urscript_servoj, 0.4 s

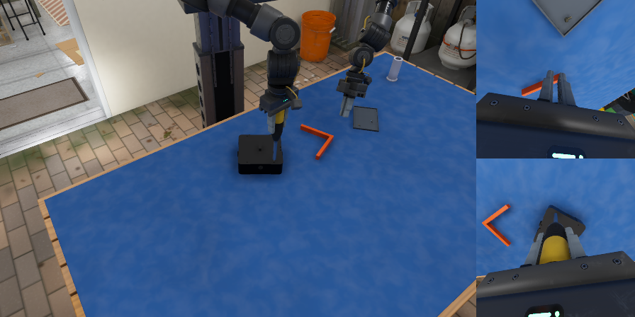R joints 94 -6 -122 64 -61 17 -37, 584 -22 207, -1 0 -100, 34 -94 0, 36. L joints 49 61 -91 105 -27 -20 24, 453 321 70, 34 -33 -88, 94 7 34, 10. Torso joints 853. Base. Camera 1326 -392 873, -68 22 -70, 33 94 -2
servoj([1.6346, -0.1088, -2.1355, 1.1096, -1.0724, 0.3053, -0.6412]) # right
rq_move(171) # right
servoj([0.8617, 1.0635, -1.5966, 1.8314, -0.4692, -0.3501, 0.4255]) # left
rq_move(233) # left
set_torso([0.853])
set_base([0.000, 0.000, 0.0000])

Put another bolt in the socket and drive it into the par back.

servoj([1.6397, -0.1069, -2.1323, 1.1157, -1.0753, 0.3057, -0.6384]) # right
rq_move(255) # right
servoj([0.9526, 1.0309, -1.5655, 1.7063, -0.7622, -0.2976, 1.0249]) # left
rq_move(232) # left
set_torso([0.852])
set_base([0.000, 0.000, 0.0004])
